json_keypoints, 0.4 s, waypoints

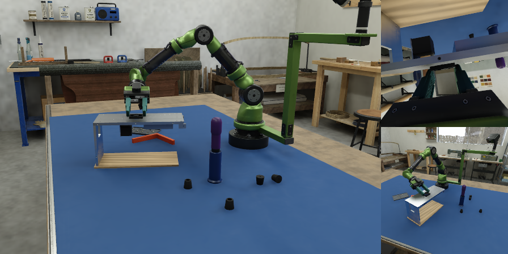R 491 23 185, 25 85 -47, -96 28 -1, 47. Camera 768 1223 473, -36 -89 -27, -93 38 1
{"arm": {"points": [460.4, -78.8, 241.2, 522.9, 13.6, 185.5, 458.2, 32.4, 184.8]}}

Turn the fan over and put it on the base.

{"arm": {"points": [461.2, -78.9, 241.4, 520.5, 14.3, 185.1, 460.5, 31.4, 184.7]}}
